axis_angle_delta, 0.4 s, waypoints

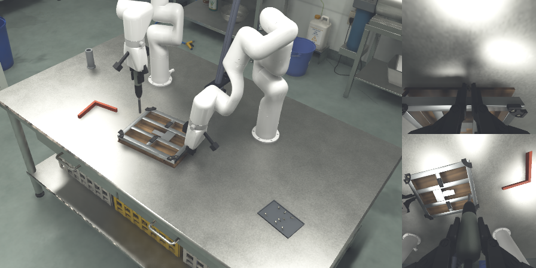R 400 -125 1044, 0 0 -100, -8 -100 0, 31. L 391 169 805, 2 -16 -99, 99 14 0, 8. Camera 1370 960 1989, -60 -46 -66, -63 78 3

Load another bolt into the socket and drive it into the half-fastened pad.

right position: 0.0 0.0 0.1; gripper: 0.0
left position: 0.1 -0.3 -1.6; rotation: -0.40 -0.82 -0.42 0.3; gripper: 0.9
